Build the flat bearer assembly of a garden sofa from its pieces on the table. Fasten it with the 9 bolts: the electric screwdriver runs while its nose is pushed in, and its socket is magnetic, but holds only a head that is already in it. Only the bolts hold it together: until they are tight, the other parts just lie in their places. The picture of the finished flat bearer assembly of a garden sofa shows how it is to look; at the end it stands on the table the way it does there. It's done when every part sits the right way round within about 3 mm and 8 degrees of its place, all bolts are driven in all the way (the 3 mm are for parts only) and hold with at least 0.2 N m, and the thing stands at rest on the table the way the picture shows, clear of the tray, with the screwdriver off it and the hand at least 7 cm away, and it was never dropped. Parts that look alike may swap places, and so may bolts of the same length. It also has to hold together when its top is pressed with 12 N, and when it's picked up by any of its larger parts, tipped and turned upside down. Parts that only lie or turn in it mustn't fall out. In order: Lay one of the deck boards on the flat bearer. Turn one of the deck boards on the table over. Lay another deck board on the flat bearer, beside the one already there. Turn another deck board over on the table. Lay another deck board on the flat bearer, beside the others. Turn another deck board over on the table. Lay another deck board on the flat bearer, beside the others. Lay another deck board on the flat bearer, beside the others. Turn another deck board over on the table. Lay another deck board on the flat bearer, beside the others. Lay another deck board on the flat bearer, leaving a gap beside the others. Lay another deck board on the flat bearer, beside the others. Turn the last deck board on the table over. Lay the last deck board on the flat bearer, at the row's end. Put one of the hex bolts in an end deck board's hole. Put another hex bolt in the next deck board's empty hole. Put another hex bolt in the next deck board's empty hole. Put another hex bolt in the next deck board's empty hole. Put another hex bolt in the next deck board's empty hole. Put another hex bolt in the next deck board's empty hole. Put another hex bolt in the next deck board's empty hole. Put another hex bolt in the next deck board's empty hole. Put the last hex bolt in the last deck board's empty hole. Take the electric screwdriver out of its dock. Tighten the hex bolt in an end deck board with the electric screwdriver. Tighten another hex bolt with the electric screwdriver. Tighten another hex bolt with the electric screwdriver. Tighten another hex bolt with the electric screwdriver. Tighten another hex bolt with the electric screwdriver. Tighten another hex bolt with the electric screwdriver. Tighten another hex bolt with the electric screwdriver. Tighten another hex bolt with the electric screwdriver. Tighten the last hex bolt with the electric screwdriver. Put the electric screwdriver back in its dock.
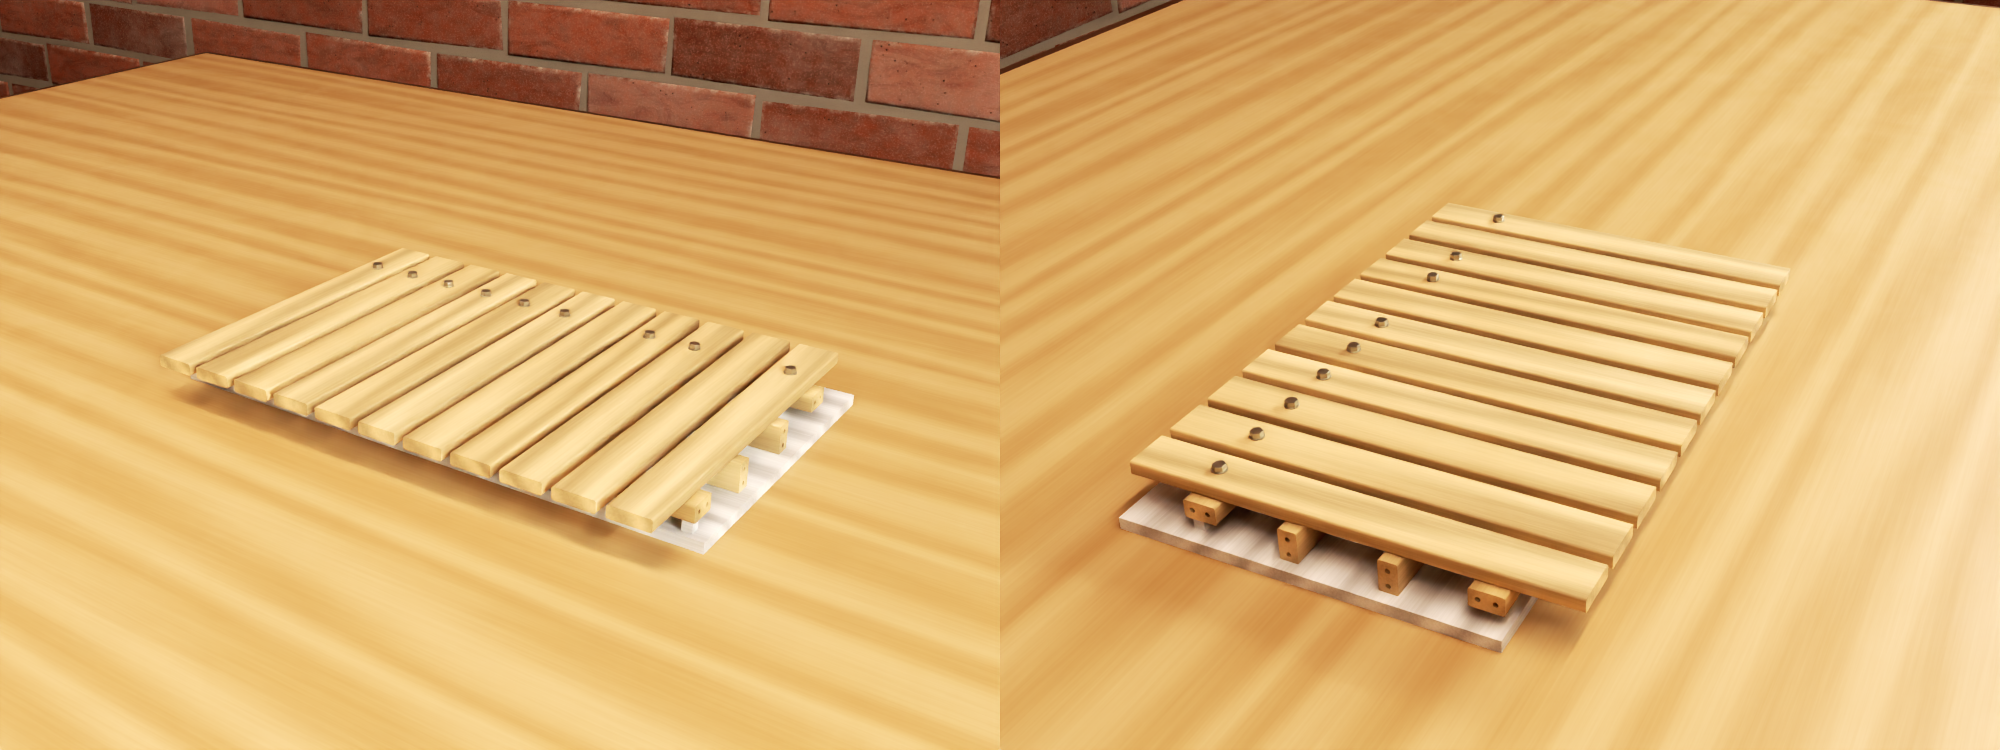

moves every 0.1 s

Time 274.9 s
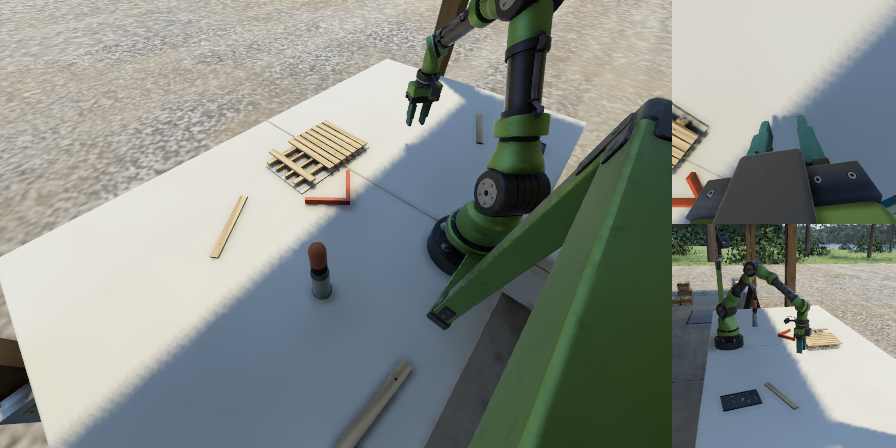C554 R576617450500600501598500518037e581520382

R550499513500511499500
R551499514500511500500
R552500514500511500503
R552501514500510500500
R551502513500510500500e512515513
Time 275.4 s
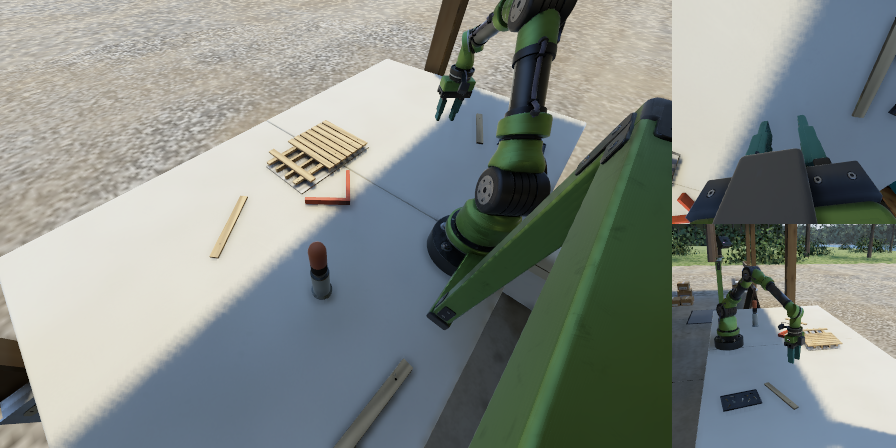C554 R603616457500600500600500498040e590526387

R551503513500511500500e506518515
R549502513500511500497e505521517
R549502513500510499500e509524517
R549502513500510499500e513528518
R551504513501511500500e517535519
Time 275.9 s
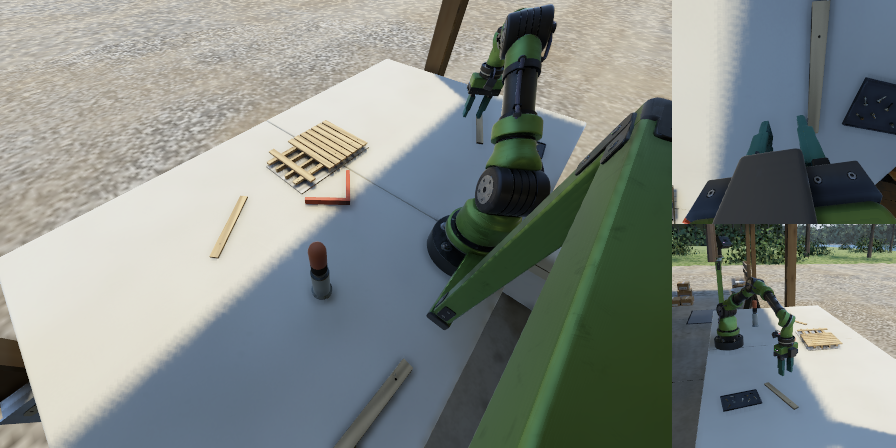C554 R630618464501600499597499478037e596538397

R547506512501510500500e518537517
R538509510500507500500e519537513
R525509507500505499500
R513509504
R505505502501501500504e501507502
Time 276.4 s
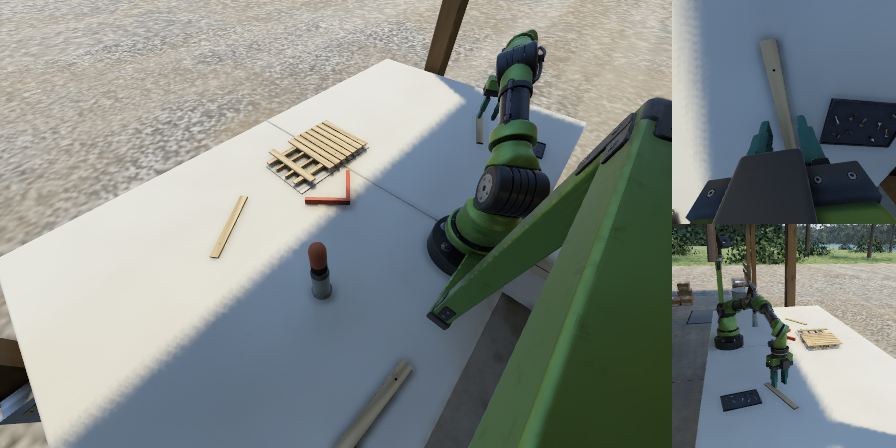C554 R644622468501600499595499468037e604554403

hold
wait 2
R500500500500500500497
hold
R500501500
hold
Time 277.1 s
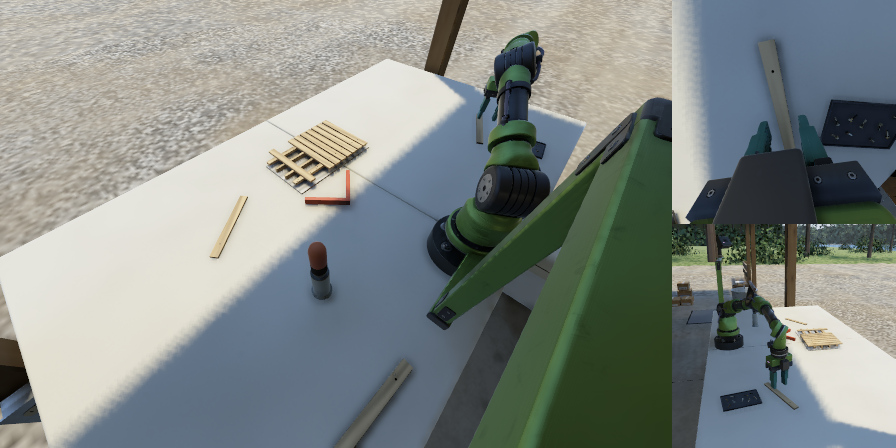C554 R645622468501600500595499468041e604555403

hold
hold
hold
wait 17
R500504501
R500508501500500500497
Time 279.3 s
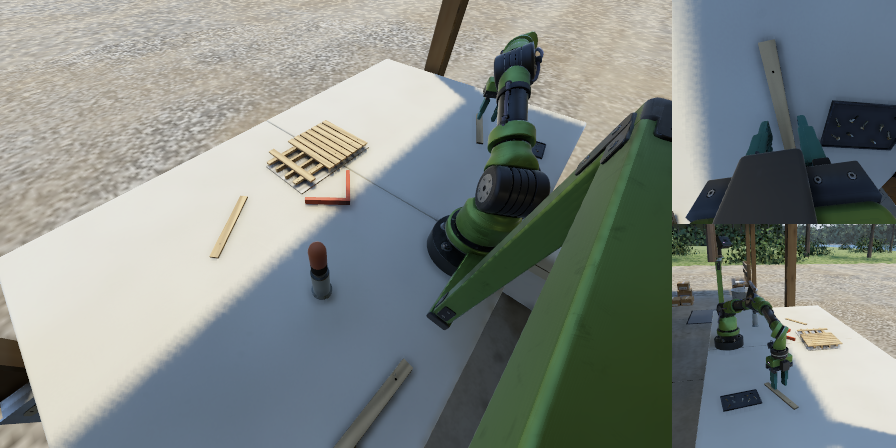C554 R645623468501600500595499468038e604555403

R500514502500500500507e497511504
R500517503500500500505
R499517504
R499515503
R499511501
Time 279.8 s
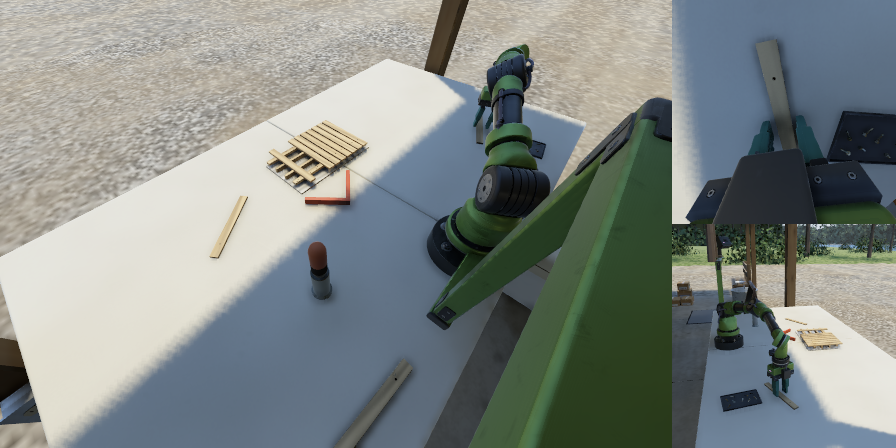C554 R645632470501600500595499468033e604561405

R500506500
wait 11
R500500500500500500479
hold
hold
hold
hold
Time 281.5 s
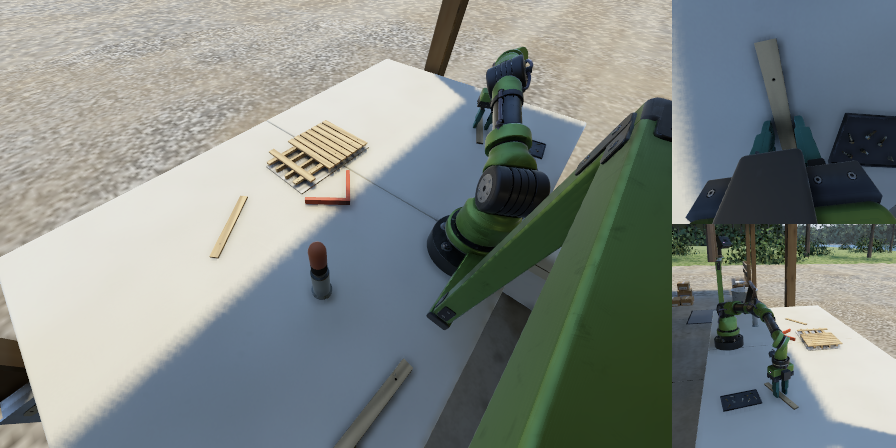C554 R645632469501600500595499468023e604562405

hold
hold
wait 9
R499496500
R498491500
R491486499500503500500
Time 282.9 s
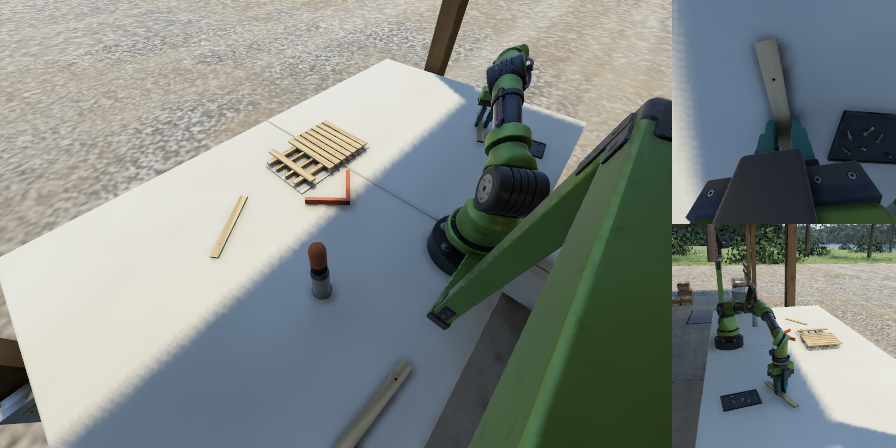C554 R644631469501600500595499468022e603561405

R482482499500506500500
R469482498500510500500e468478499
R457485497500514500500
R451488496499516500500
R449489496499517500500
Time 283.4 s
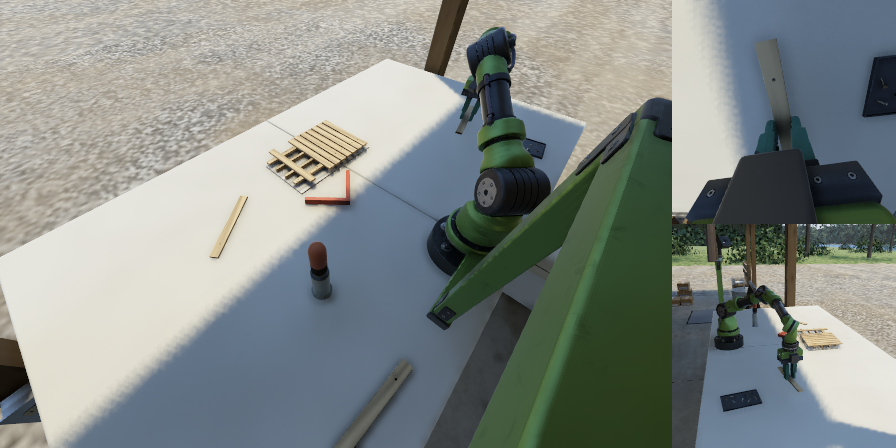C554 R624622468501600500584499446022e587549403

R449492495499517500500
R448494495500517500500
R448495496500517500500
R448496496500517500500
R448496494500517500500
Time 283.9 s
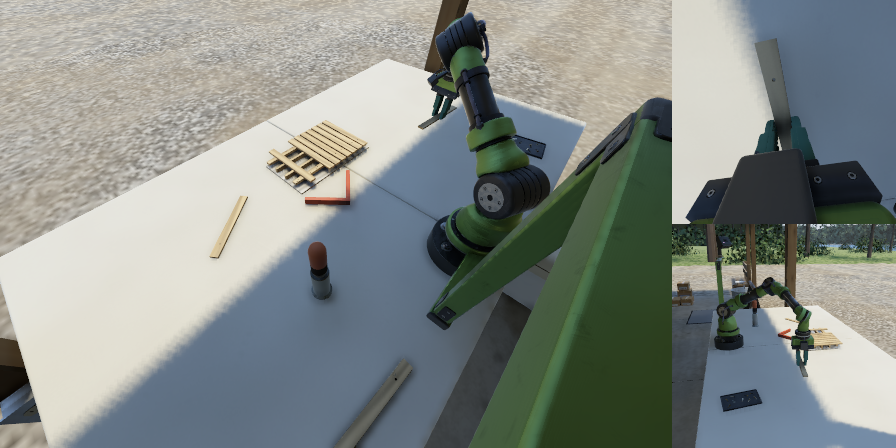C554 R599619466501600500566499425022e566543398

R447496492499516500500
R447495491499516501500e465498484
R448495490500517501500
R449496488500517500500
R448496486500517500500
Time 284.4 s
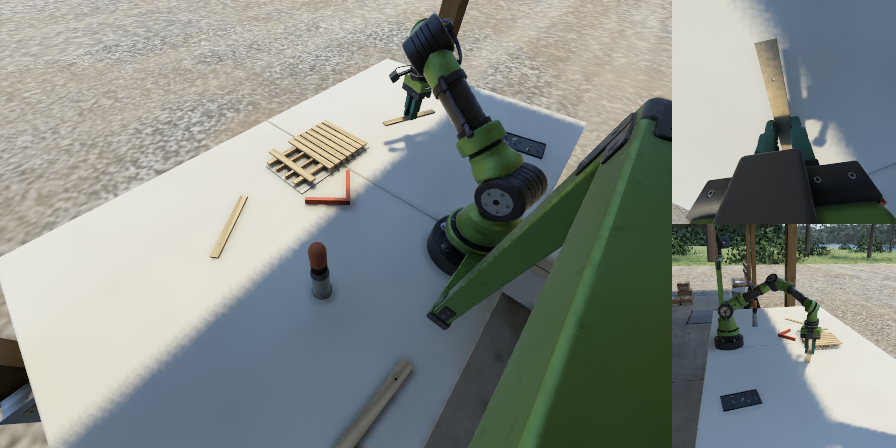C554 R568617460502600500537500407022e548541388

R448497485500517500500
R449497485500517500500
R451498483499517500500
R451499482499517501500
R450500481500517501500e474508477
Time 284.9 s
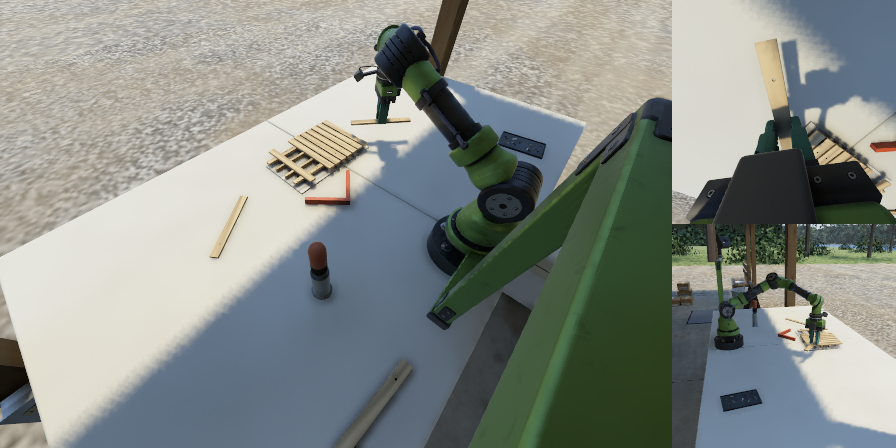C554 R541615451501600500506500400022e534541377

R450500481500517500500
R451500480500517500500
R452500480500517500500
R452501478500517500500
R452502477500517500500
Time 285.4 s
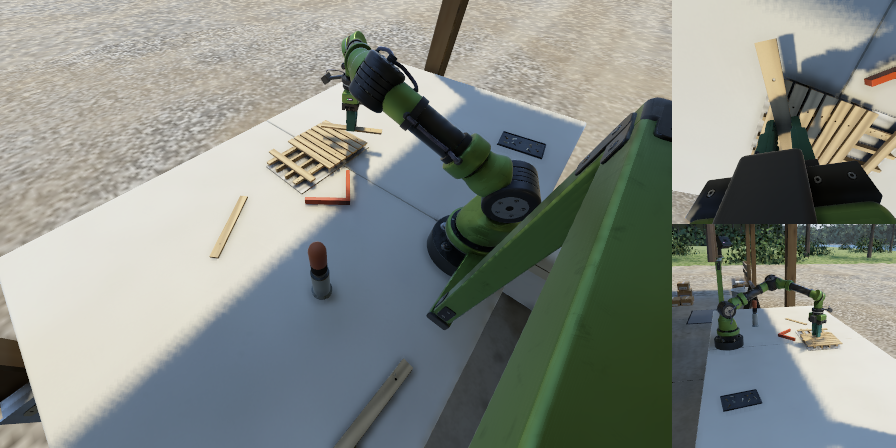C554 R517616441502600500477501403022e522547364

R453502476500517500500
R454502475500517500500
R455503474500517501500e486516480
R457505474500518501500
R458507474500517500500
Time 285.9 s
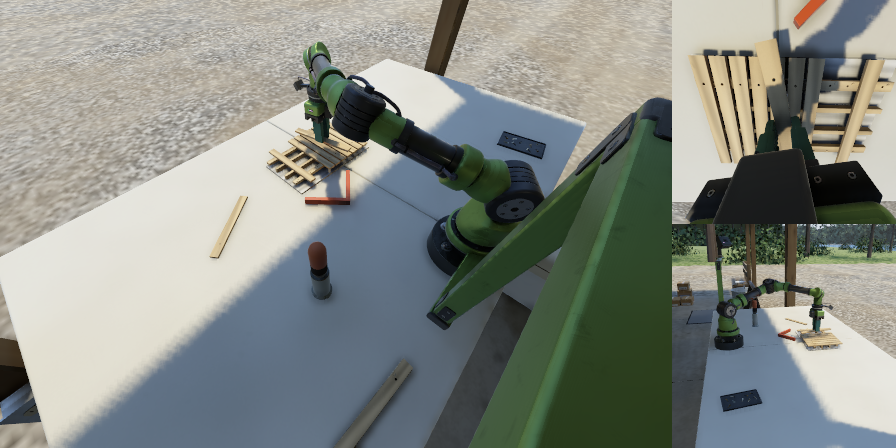C554 R491617426501600501444501417022e514554353

R460509475499516500500
R469511479500513500500
R478512485500510500500
R488510492
R495507497500502501500
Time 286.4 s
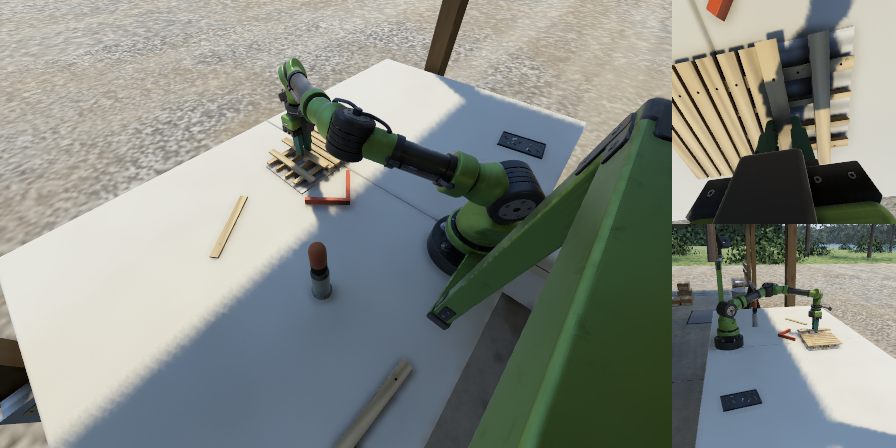C554 R478623418502600500431501428022e511561348

R499504500
R500502500
hold
R500500500
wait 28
R500501500
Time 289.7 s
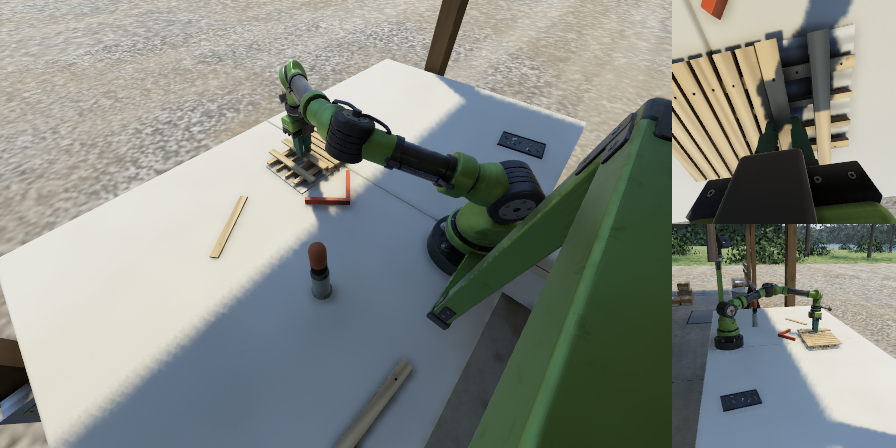C554 R478624418501600500430501428022e511561347

R499503500
R499505500
R499506500
R500505500
R500503500
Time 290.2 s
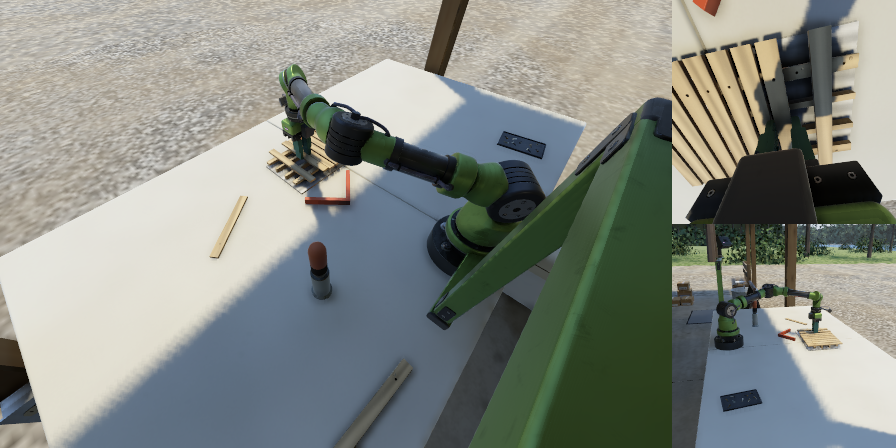C554 R478626418501600500430501428022e510563347

hold
R500501499
hold
R500500500
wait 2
R500500500500500500514
R500500500500500500507
hold
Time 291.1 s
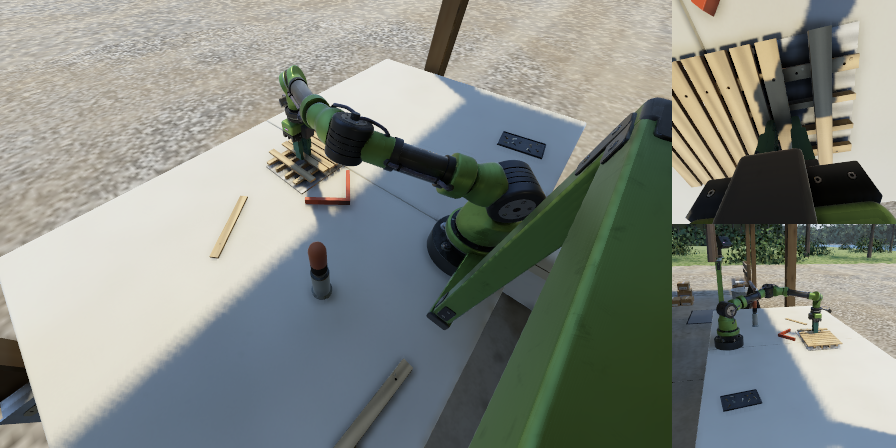C554 R478626417501600500430501428022e510563347

hold
hold
hold
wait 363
R500497499
R498493498500499500505
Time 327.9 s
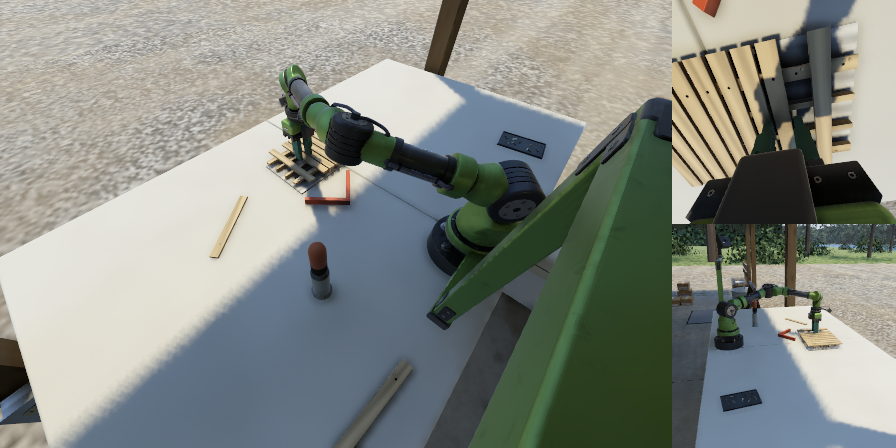C554 R478626417501600500430501428029e510562347

R492488491501497501500
R485484483502495502506
R477485473504493504500e498494472
R471488466505490505504
R467492461505489506500
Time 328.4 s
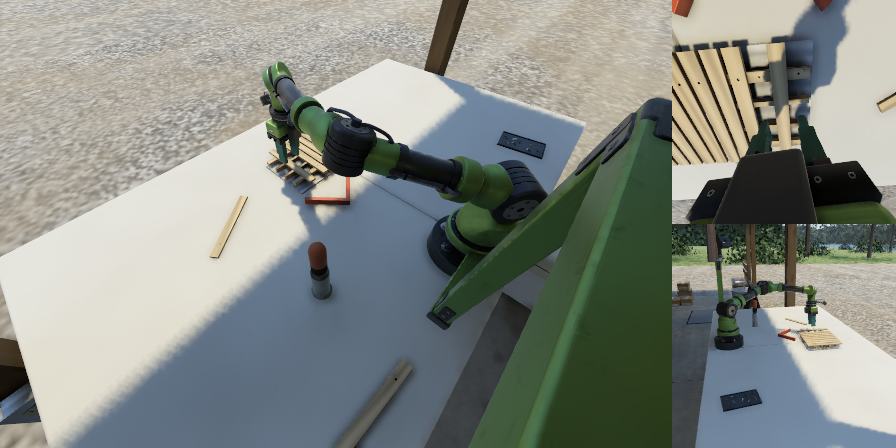C554 R466619404494600506441501420039e510559336

R467493461504489507503
R466495460504488507500
R465496460504488507504e502502471
R464497459503489507500
R464498458503489507504
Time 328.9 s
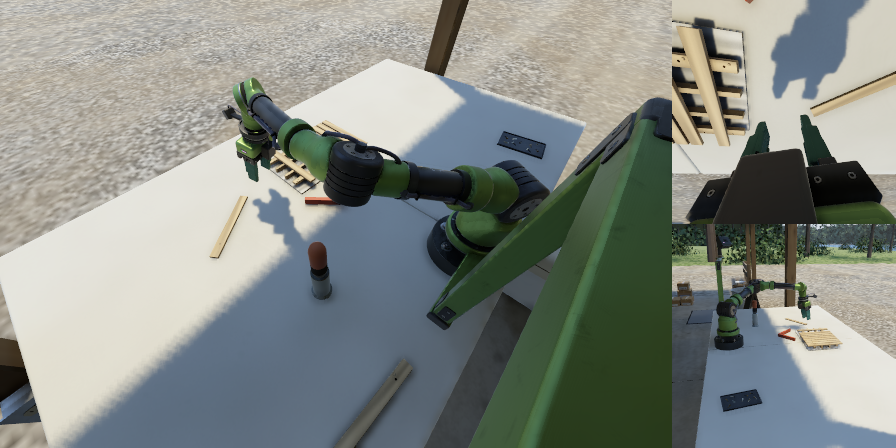C554 R448616383480597510459501409050e511558320

R464499457503488507500
R465501457503488508503
R466502458502488508500
R466503460502489508503e504496490
R469506465502490507500e504490496
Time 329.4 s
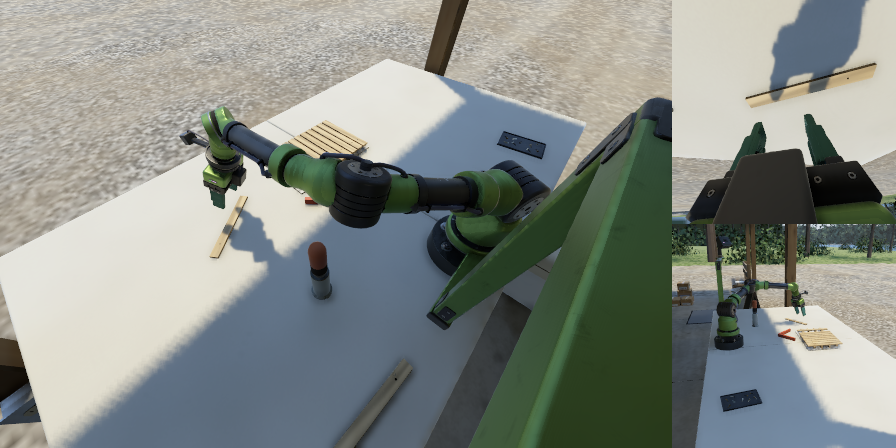C554 R429617361464593509479501402056e513559311

R475509469501492506500e503492499
R484510479500494504500
R492508490500497503500e500499501
R497506497
R499502499
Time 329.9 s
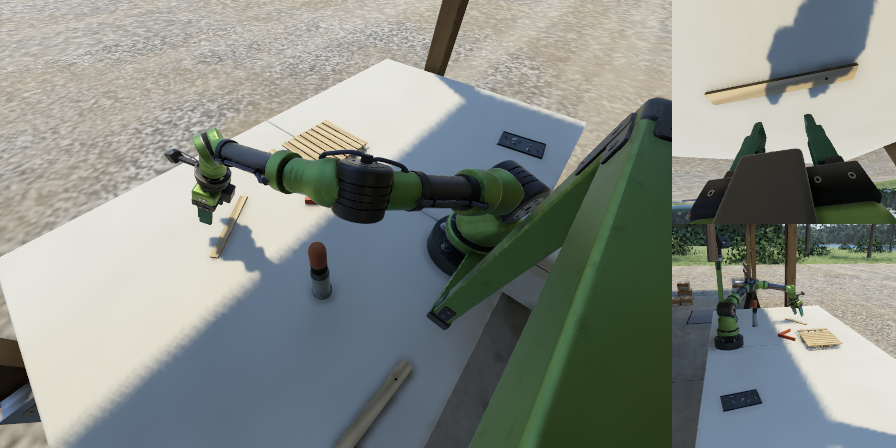C554 R423621353459591507486501401056e513557310

hold
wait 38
R500501500
R501504501e500498502
R502509501
R502514500e500497504
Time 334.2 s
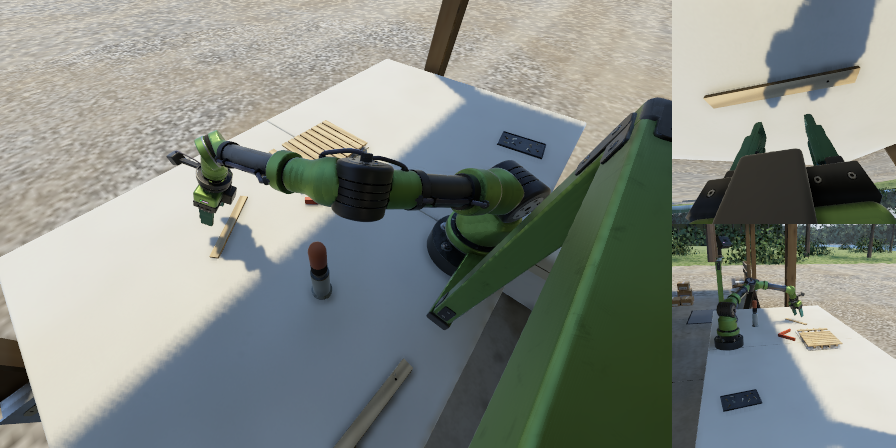C554 R423623353459591506486501401056e513557311

R501518498e500497505
R501517499500499500500e499497506
R501515499e499498506
R500510500
R500505500e500498504
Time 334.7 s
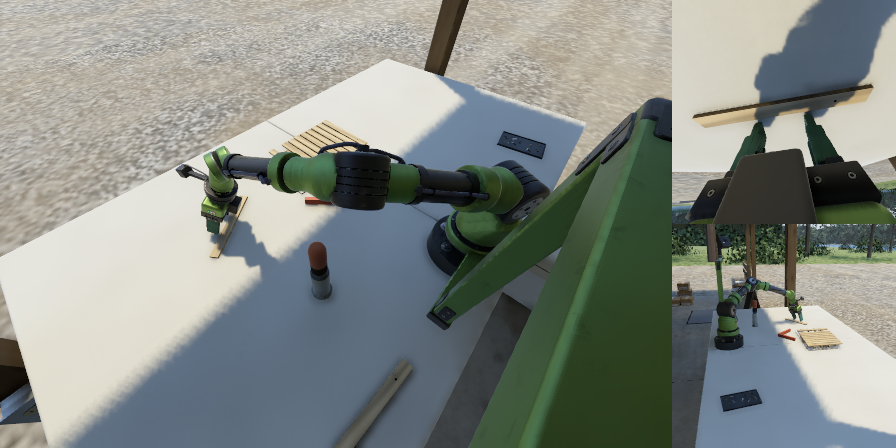C554 R424631352459591506487501401056e513556313

hold
R500500500
hold
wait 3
R502500500
R505500499e503493500
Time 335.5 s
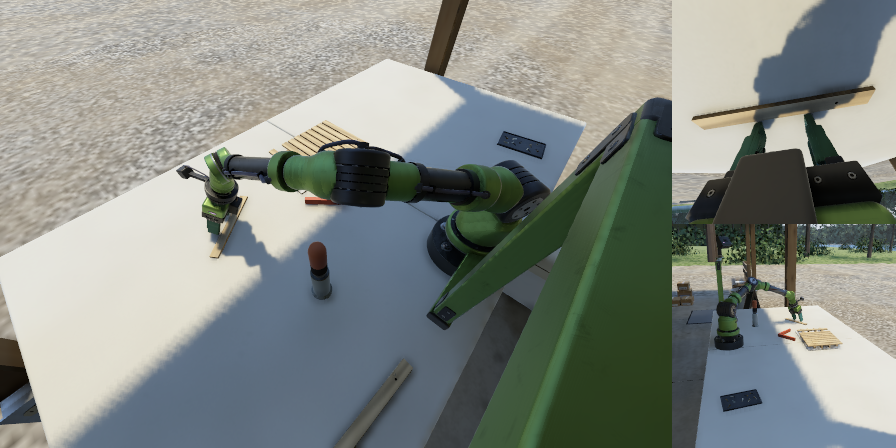C554 R424632352459591506487501401056e513555314

R508500498
R512500498e506485499
R516500497e508480500
R519500497e510478501
R518501497e509481501
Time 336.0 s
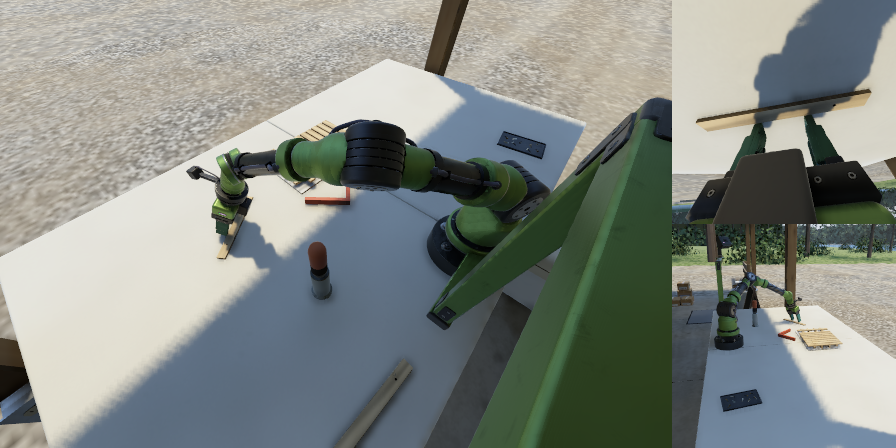C554 R431631351458591506487501401056e517546314

R514501498
R509501499
Re502496501
hold
hold
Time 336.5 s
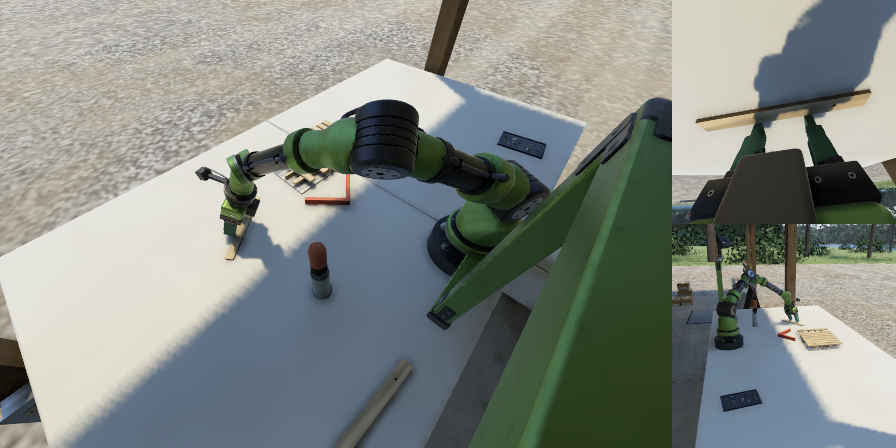C554 R435631351458591506487500401056e519542314

hold
hold
hold
hold
R500500500
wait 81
R500497500
R501492500500499499503e503493504
R501487500500495499500e505488511
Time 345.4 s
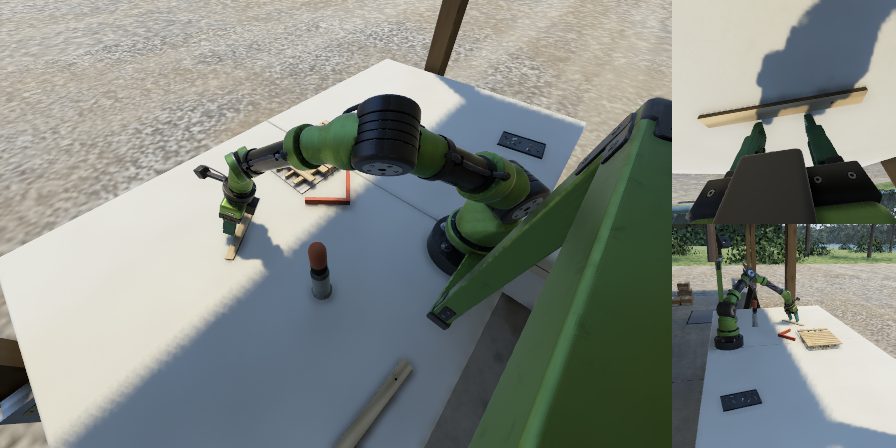C554 R435629350459591505489501401058e519541315

R502484500500491498500e505486516
R502485499500487496494e504487521
R502487498500483495493
R502489498500482495500
R503492498501481495500
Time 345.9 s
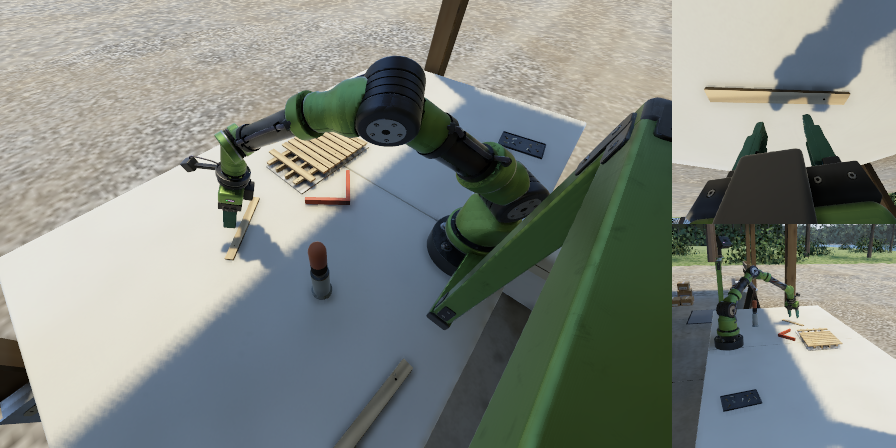C554 R436622350466594495516501401052e521536324

R503493499501481495500
R503494498501482495497
R503495499501482495500
R503495499502481495500
R503495500502481495500
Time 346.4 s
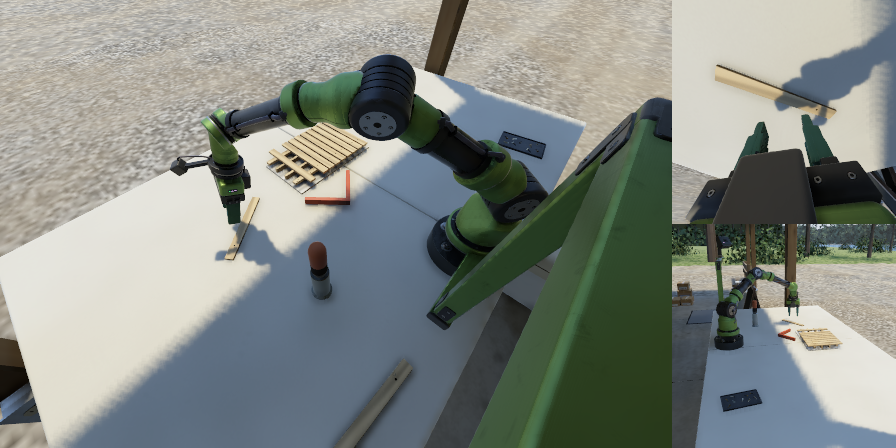C554 R438619349478597488549501413049e520537330

R503496499503482496497
R503497501503482496500
R503498500503481496500
R503498500503482496500
R502498500504482496496
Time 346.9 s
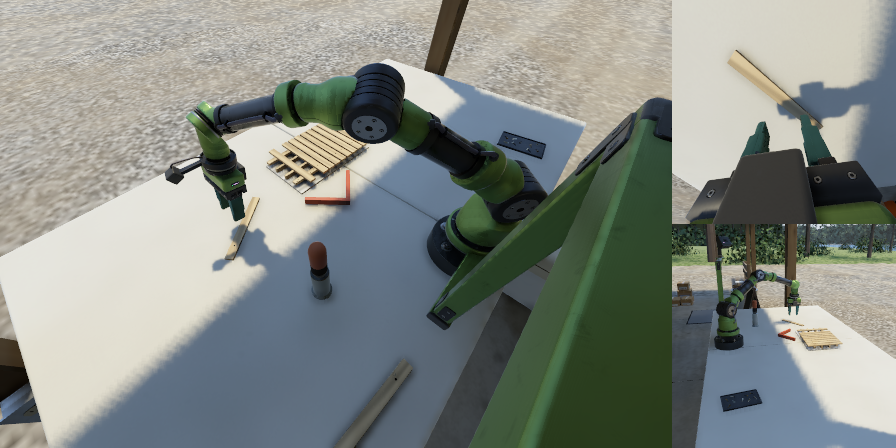C554 R440618350490599489576500435042e517540333

R502499501504482497500
R502499501504482497500
R502499500504481497500
R502500500505481498497
R502502501505482498507
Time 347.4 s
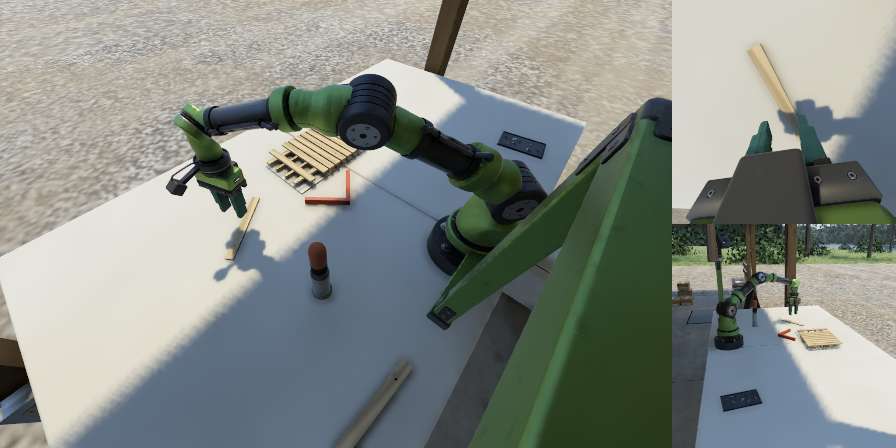C554 R441617350498600495593500464039e516544333

R502503501505482498500
R501506501504484499500
R501509500503487499500
R501510500502492499500
R500508500501496500500
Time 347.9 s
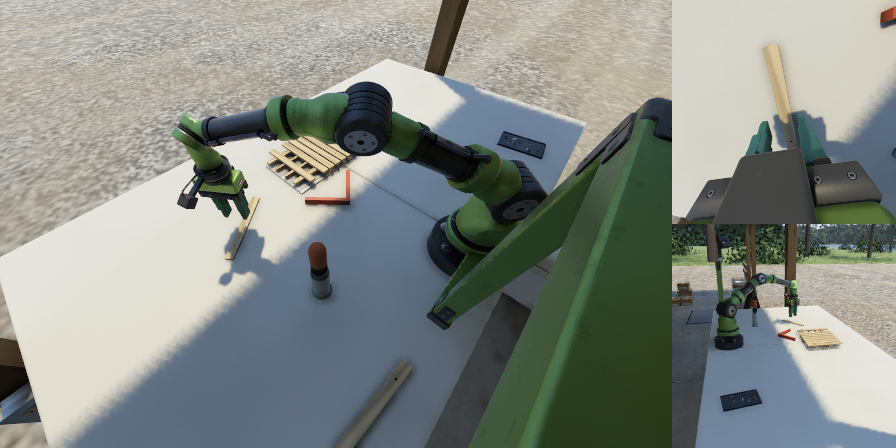C554 R441621350501600501599500487039e515546333

hold
hold
hold
hold
R500500500
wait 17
R500502500501500500503
R500506499
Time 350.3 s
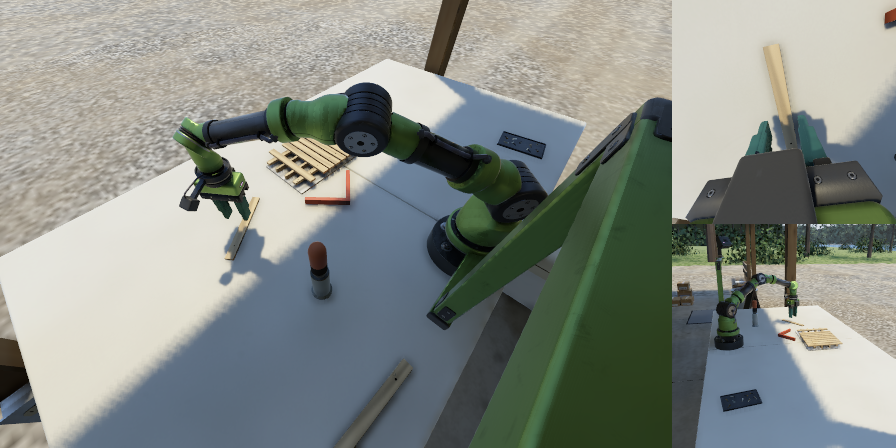C554 R441622350500600502599500487039e515546332

R501512499500500500496
R501517499
R501519499500500500494
R501518499
R500514499
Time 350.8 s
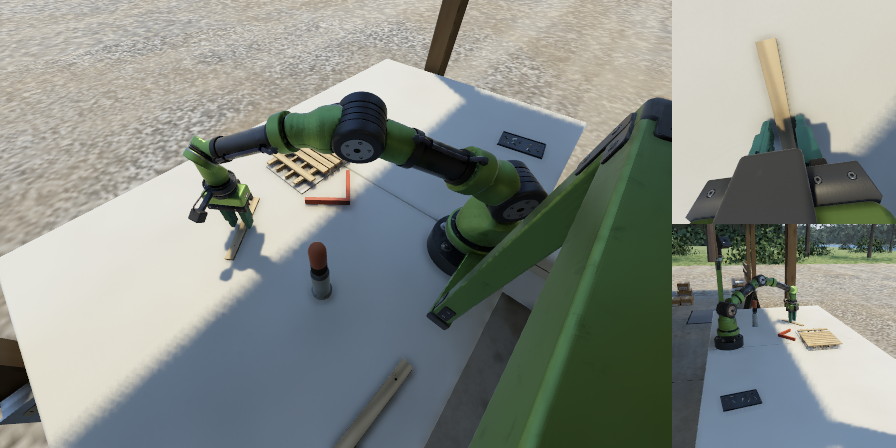C554 R442630350500600501599500487033e513548332

R500508500
R500504500
hold
hold
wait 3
R500500500500499500479
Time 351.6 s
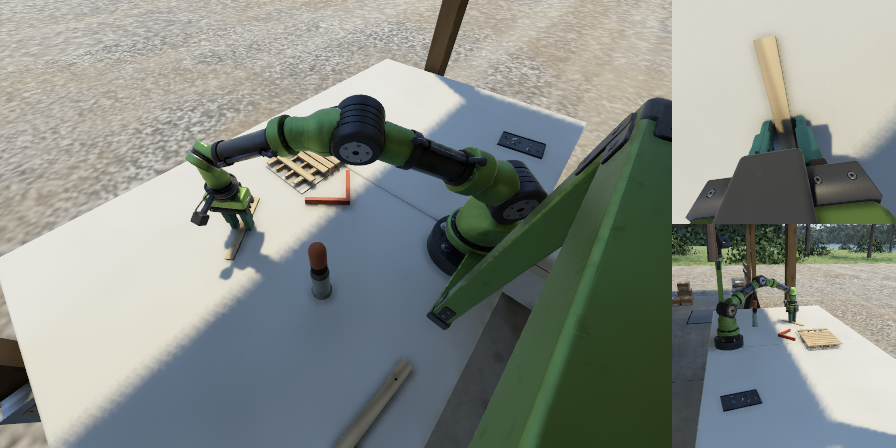C554 R442633350500600501599500487033e513549332

hold
hold
hold
hold
hold
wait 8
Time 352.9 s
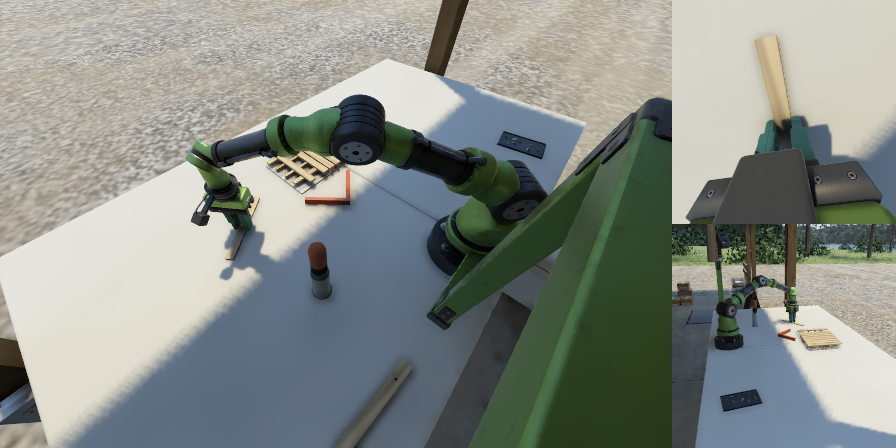C554 R442633350500600501599500488022e513549332

R500498501
R500494501
R501488503500499500500
R505481509500497500500
R509476518500493500500
